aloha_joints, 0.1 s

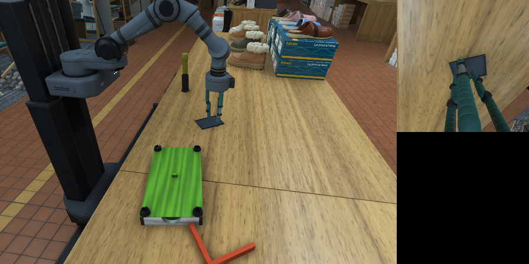R joints -2 0 50 85 -14 52 13, 648 23 45, 0 0 -100, -42 -91 -1, 42. Torso joints 705. Base. Camera 708 -931 610, -12 81 -57, 99 15 2
[-0.043, 0.006, 0.870, 1.491, -0.238, 0.908, 0.229, 0.33, 0.705, 0.000, 0.000, 0.000]

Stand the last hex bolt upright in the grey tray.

[-0.064, 0.005, 0.805, 1.642, -0.210, 0.809, 0.278, 0.33, 0.705, 0.000, 0.000, 0.000]
